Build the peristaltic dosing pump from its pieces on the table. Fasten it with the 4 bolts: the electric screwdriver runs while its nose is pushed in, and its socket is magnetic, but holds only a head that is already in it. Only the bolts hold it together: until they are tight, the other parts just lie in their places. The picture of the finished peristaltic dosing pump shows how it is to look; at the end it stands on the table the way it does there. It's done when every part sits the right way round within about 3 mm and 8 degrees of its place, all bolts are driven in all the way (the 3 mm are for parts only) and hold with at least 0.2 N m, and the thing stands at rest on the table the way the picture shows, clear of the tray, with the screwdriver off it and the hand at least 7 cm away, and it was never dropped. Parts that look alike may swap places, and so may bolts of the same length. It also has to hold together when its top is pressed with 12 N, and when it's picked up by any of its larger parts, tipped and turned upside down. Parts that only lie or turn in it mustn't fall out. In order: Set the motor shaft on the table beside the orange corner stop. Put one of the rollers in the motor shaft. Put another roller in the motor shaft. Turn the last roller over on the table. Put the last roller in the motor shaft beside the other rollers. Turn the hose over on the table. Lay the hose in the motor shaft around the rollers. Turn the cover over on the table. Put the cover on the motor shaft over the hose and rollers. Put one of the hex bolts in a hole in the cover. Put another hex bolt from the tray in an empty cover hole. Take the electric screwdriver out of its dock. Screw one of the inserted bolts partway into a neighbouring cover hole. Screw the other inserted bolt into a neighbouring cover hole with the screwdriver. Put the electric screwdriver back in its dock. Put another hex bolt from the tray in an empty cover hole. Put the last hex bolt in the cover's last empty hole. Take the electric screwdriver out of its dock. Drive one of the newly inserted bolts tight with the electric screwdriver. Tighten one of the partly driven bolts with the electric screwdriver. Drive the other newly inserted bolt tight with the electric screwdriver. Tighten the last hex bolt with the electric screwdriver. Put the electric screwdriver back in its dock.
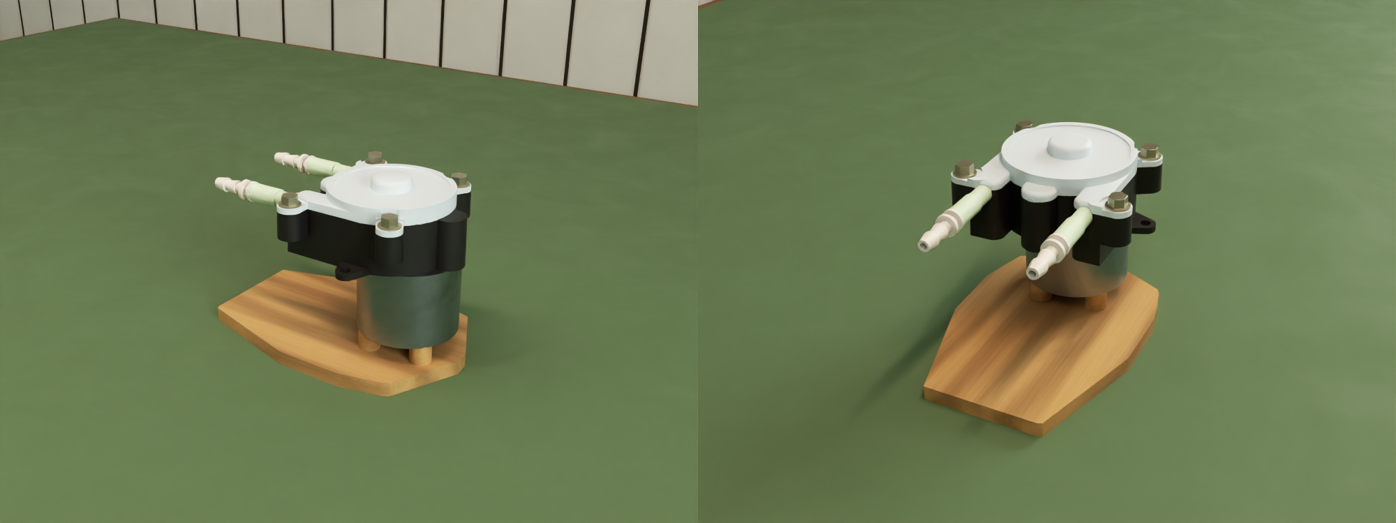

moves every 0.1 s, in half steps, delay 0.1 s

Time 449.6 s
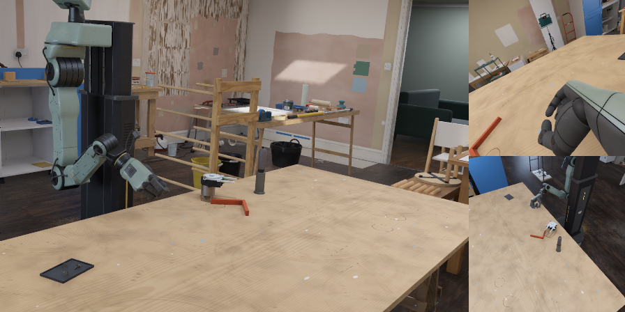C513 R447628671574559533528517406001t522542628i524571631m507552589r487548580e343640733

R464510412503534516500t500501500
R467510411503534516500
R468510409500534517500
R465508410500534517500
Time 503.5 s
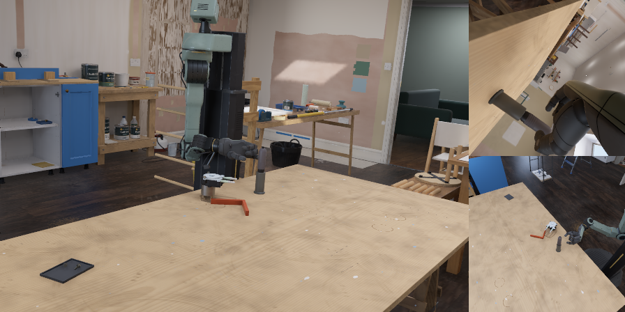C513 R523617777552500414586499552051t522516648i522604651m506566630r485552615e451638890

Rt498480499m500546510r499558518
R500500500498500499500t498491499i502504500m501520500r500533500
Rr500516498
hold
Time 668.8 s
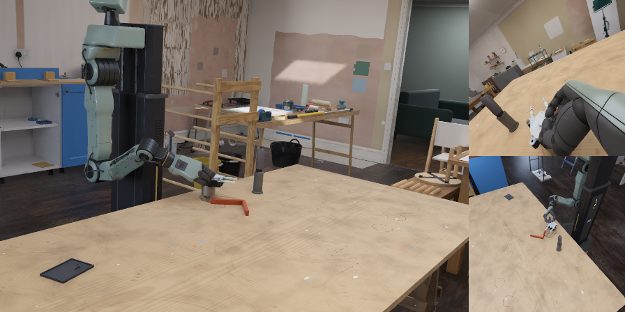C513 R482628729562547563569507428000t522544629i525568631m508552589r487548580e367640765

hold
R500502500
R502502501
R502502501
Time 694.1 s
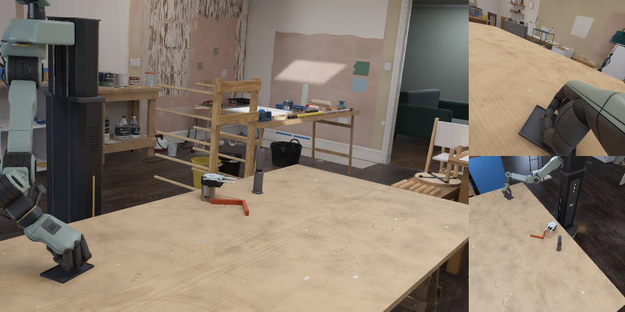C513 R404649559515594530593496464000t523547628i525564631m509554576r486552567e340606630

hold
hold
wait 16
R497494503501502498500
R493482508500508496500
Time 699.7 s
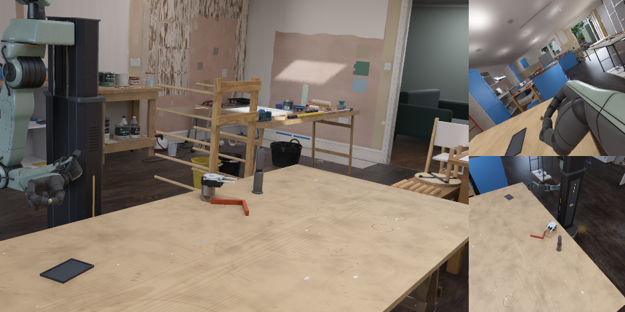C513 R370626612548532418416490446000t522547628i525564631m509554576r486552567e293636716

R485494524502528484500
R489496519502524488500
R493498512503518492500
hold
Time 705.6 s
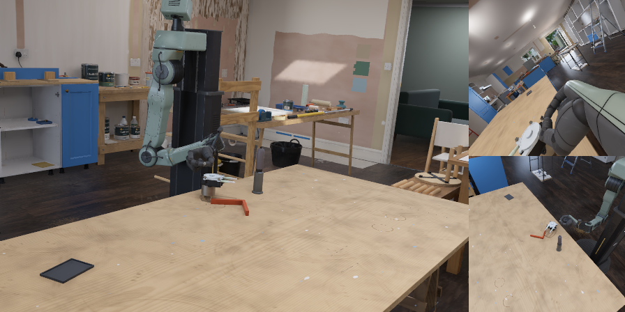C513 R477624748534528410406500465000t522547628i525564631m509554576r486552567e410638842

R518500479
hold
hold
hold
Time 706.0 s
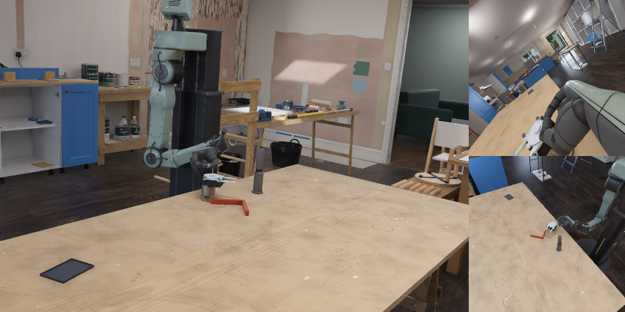C513 R481624744534528410406500465000t522547628i525564631m509554576r486552567e416639840

hold
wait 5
R501500498
R505508491
R509516486
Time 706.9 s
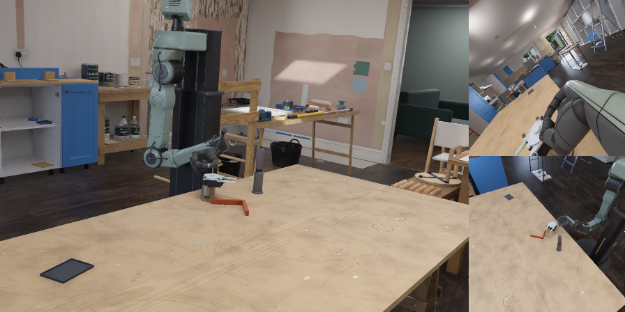C513 R481624744534528410406500465000t522547628i525564631m509554576r486552567e416639840

R509520488
R505520493
R501512496
hold
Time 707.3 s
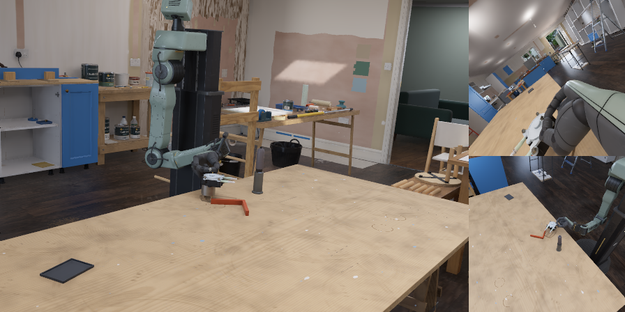C513 R483628741534528410406500465000t522547628i525564631m509554576r486552567e417639840

hold
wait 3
R500502500
hold
R502502501
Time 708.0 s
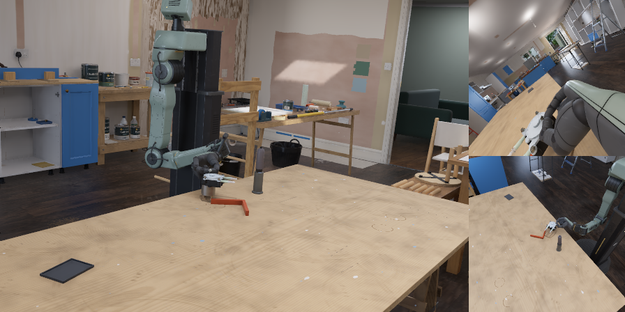C513 R483629741534528410406500465000t522547628i525564631m509554576r486552567e417639840

hold
R500502500
hold
R499502502
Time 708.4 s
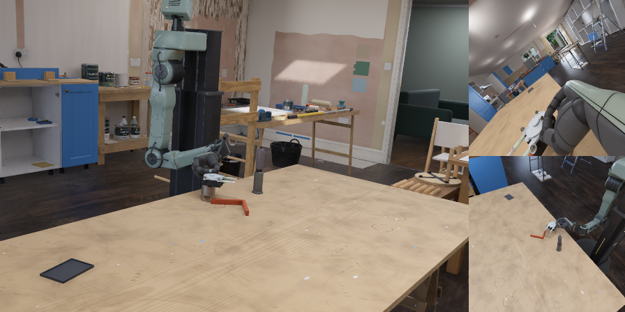C513 R483629741534528410406500465000t522547628i525564631m509554576r486552567e417639840

R499502502
R500502500
R500502500
R500502500
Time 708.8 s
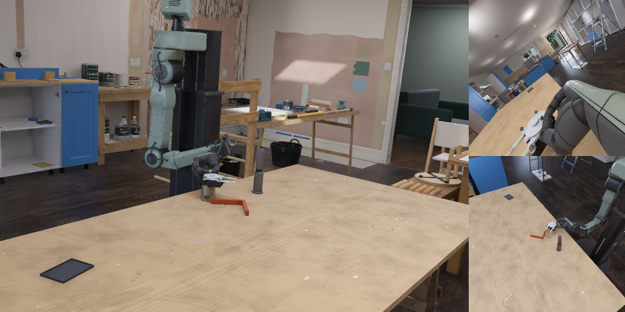C513 R483630741534528410406500465000t522547628i525564631m509554576r486552567e417639840

R500502500
R501502498
R500504500
hold
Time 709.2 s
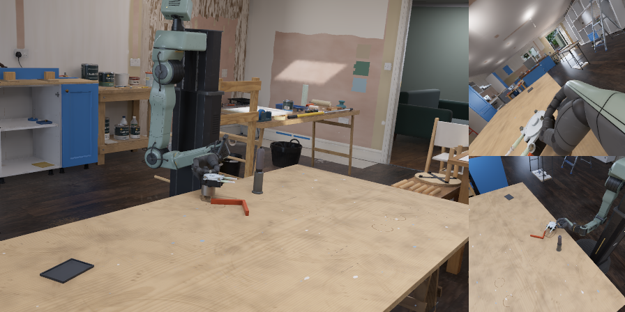C513 R483630741534528410406500465000t522547628i525564631m509554576r486552567e417639840

R500500500t501506497
hold
hold
hold
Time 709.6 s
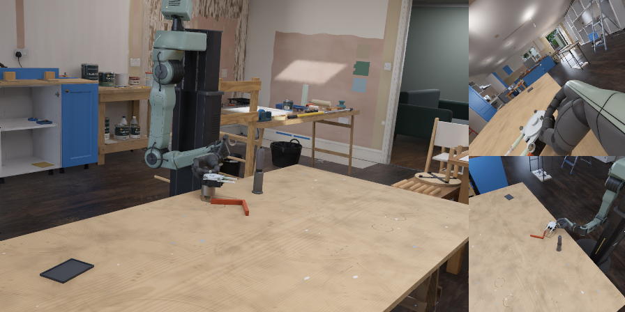C513 R483630741534528410406500465000t523547628i525564631m509554576r486552567e417639840

hold
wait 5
R500498500
R500494500
hold
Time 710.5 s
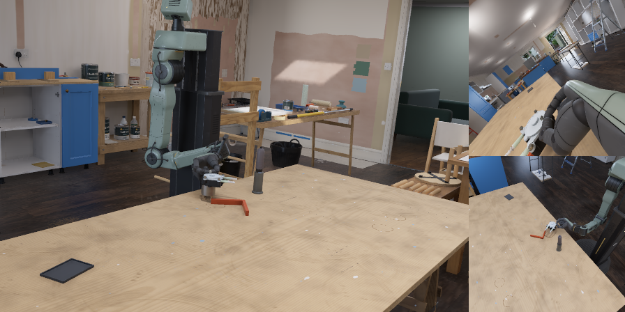C513 R483630741534528410406500465000t523547628i525564631m509554576r486552567e417639840

R499500497
hold
hold
R499502502
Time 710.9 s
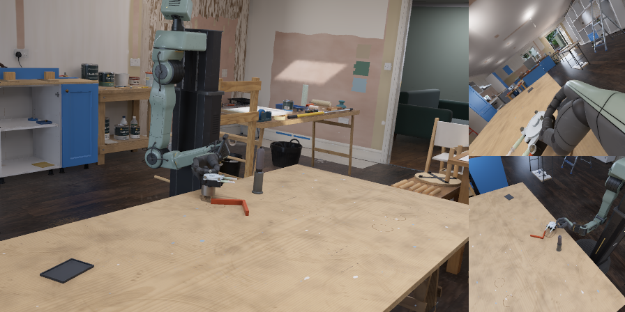C513 R483630741534528410406500465000t523547628i525564631m509554576r486552567e417639840

hold
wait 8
Rt500503499i500498499
Rt501500500i500499500
Rt500499500i500501500
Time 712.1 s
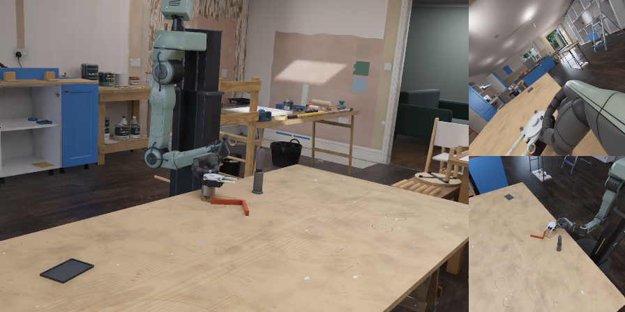C513 R483630741534528410406500465000t523547628i525564631m509554576r486552567e417639840

hold
Rt500498500i500502500
Rt499496500i499505500m500499504r500498503
Rt500493500i499508500m500499507r500498506
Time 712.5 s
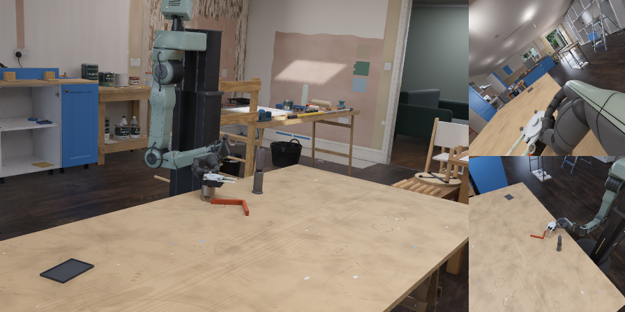C513 R483630741534528410406500465000t523546628i525565631m509554576r486552567e417639840

Rt500493500i499508500m500500507r500499506
Rt500496500m499500507r501499507
Rm499500507r501499506
Rr501498505
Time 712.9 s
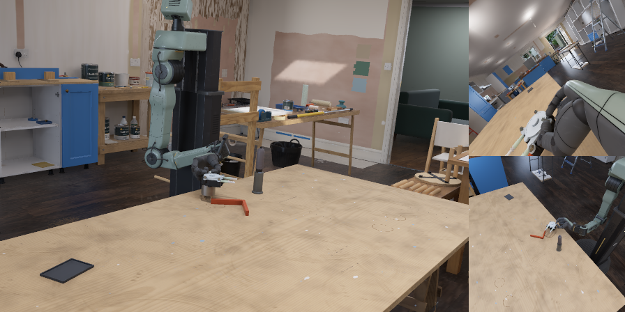C513 R483630741534528410406500465006t523539628i524573631m508553583r486550574e417639840

Rr500499503
Rm500500502
hold
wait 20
R501494496509506499500
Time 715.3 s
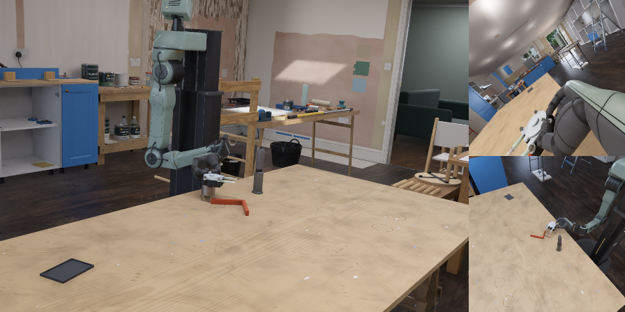C513 R483630741534528410406500465006t522538628i524574631m508552590r487548579e417639840

R505486493522514499500i500499499
R507482492528516500500t500501500i500498499
R508482490526514499500t500503499i500496498m500500498r500500499
R507488488517510500500t501508497i501492497m500500496r500500497
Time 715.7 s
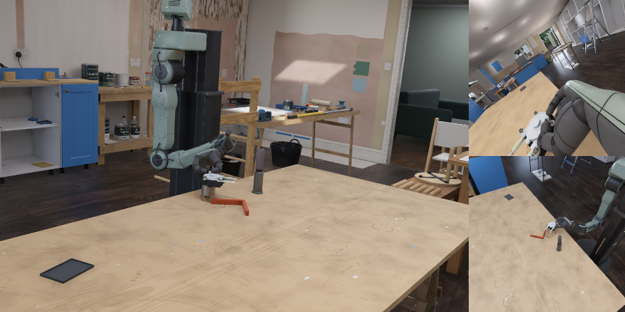C513 R484628740527539412404505473006t522538628i524574630m508552590r487548579e426640836

R505494487508506501500t501512495i502489495r500500496
R502500488t501511495i502490495m500500496
R503506491t501511495i502490495m500500496r500500497
R502506494t501509497i501492497m500500496r500500497
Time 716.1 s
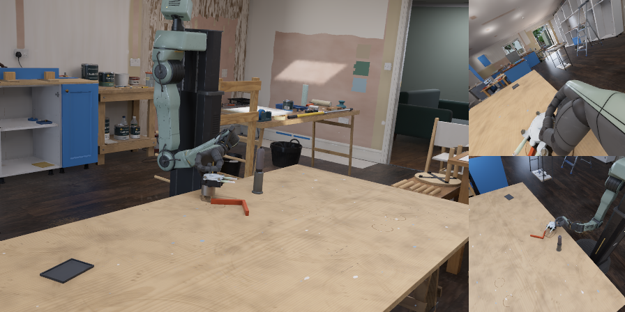C513 R485627737523547415403507478000t523548625i526564626m508552585r487548576e433639832

R501502498t501508497i501493498m500500496r500500497
Rt499496503i499505504m500500499r500500499
Rm500500508r500500507
Rm500500508r500500507
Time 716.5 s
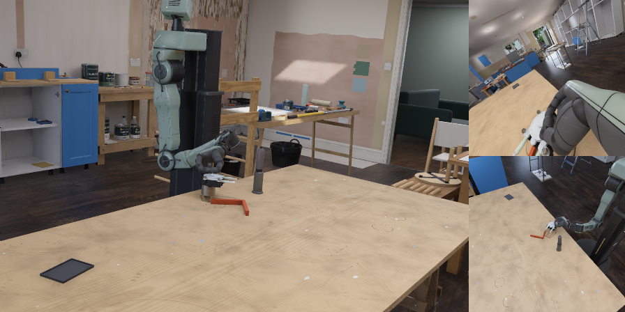C513 R485627737523547414403507478000t523549626i525563628m508552581r487548573e433639831

hold
Rt500499501m500501502
R499502502
Rm500500501
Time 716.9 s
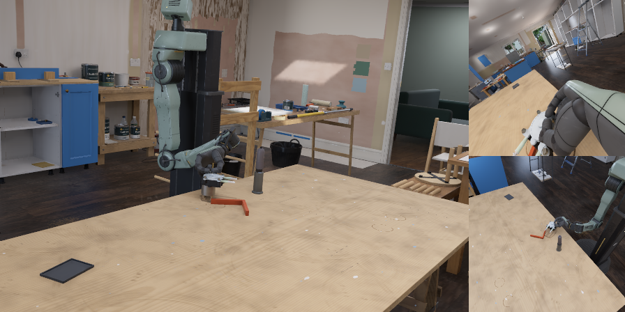C513 R485627737523547414403507478000t522545628i525568630m508552589r487548580e433639831

R500502500
R501504498
hold
R500502500
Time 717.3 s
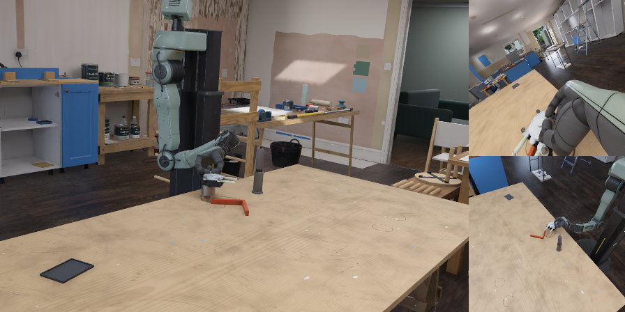C513 R485628737523547414403507478000t522545629i525568630m508552589r487548580e433639832

hold
R500502500
hold
R500502500
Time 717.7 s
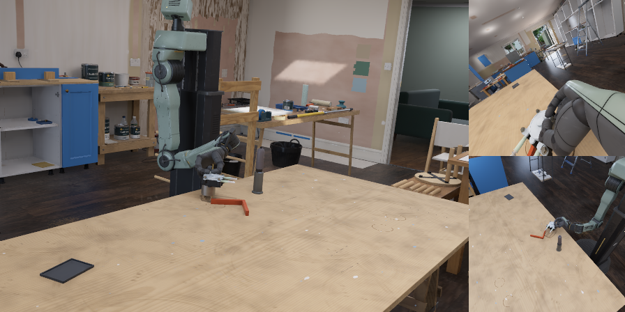C513 R485629737523547414403507478000t522545629i525568630m508552589r487548580e433639832

R500504500
hold
R500500500
hold
hold
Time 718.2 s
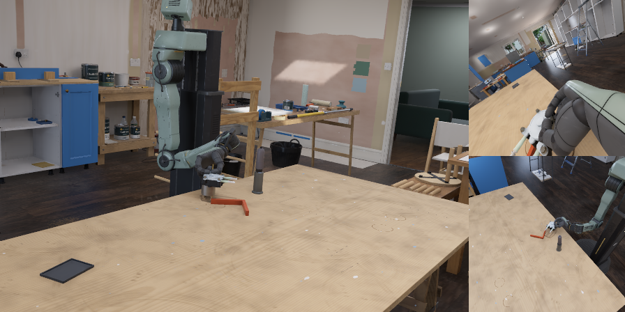C513 R485629737523547414403507478000t523545629i525568630m508552589r487548580e433639832

hold
hold
hold
Rt499500500
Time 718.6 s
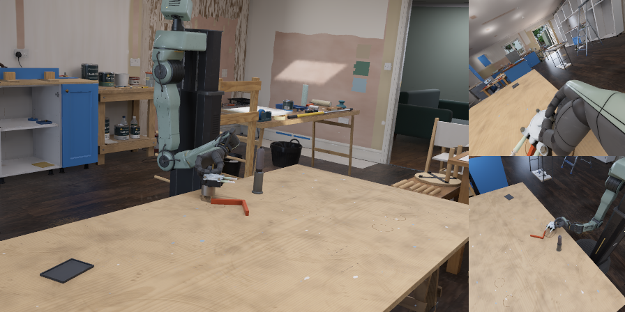C513 R485629737523547415403507478000t523545629i525568630m508552589r487548580e433639832

R499500504
R498498506
R498498506
R498498506
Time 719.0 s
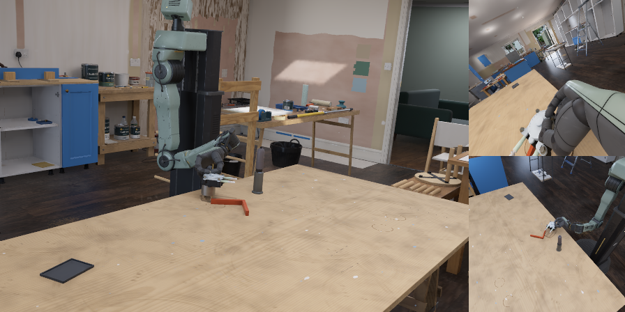C513 R485629737523547415403507478000t522545629i525568630m508552589r487548580e432639832

hold
R499500504
R497500503
R496500505
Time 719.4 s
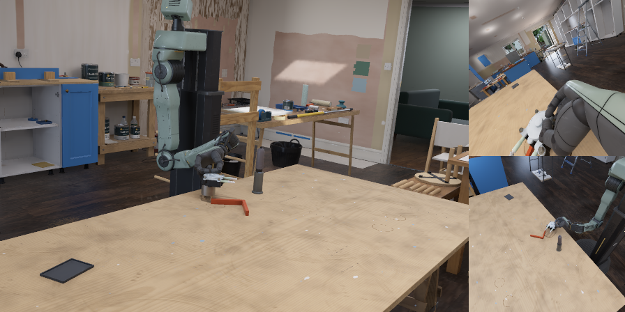C513 R484628738523547415403507478000t522545629i525568630m508552589r487548580e432639832

R498500506
R499500504
R499500504
R499502504
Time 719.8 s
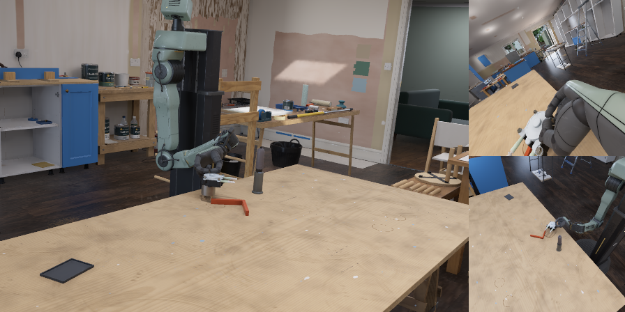C513 R484628739523547414403507478000t522545629i525568630m508552589r487548580e431639833

R499502504
R499502504
hold
R499504502
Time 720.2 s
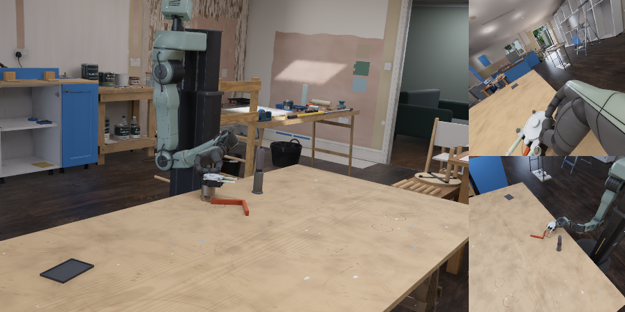C513 R484629740523547414403507478000t522545629i525568630m508552589r487548580e430639833

R499504502
R499504502
R499504502t499500500
R499504502
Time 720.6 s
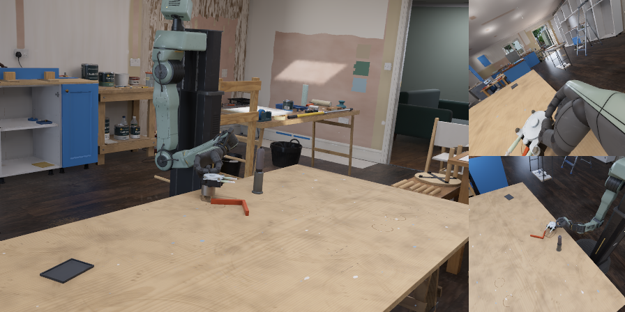C513 R483629740523546414403507478000t523545629i525568630m508552589r487548580e430639833

Ri500500501
hold
hold
hold
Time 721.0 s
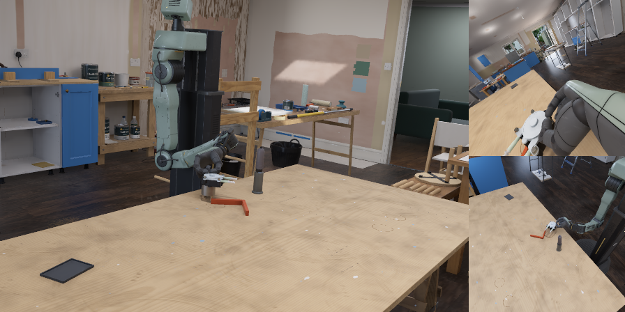C513 R483629741523547414403507478000t522544629i525569631m508552589r487548580e430639834

Rt499499500i499501500
R500496500t499496499i499503499
R499492502
R495490513t500497500
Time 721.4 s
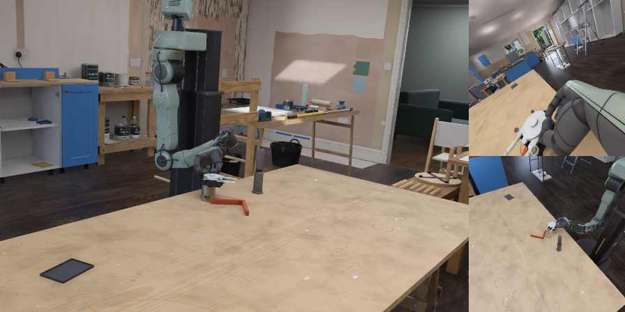C513 R483629741523547415403507478000t522543629i524570631m508552589r487548580e430639833

R488492526t501500501
R485496535
R485502535500502500500
R488504532t500501500i500499500
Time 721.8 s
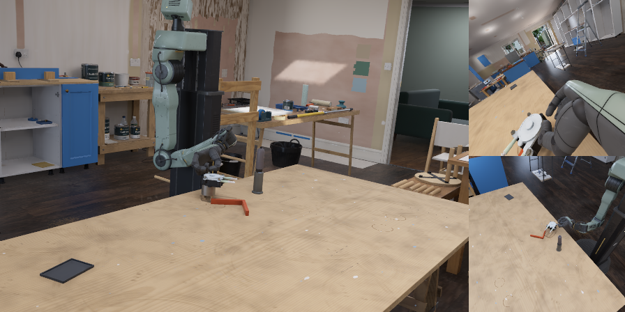C513 R481628746523547415403507478002t522541629i524572630m508552589r487548580e427640835

R493504525
R495500513
R499500504
R500500500
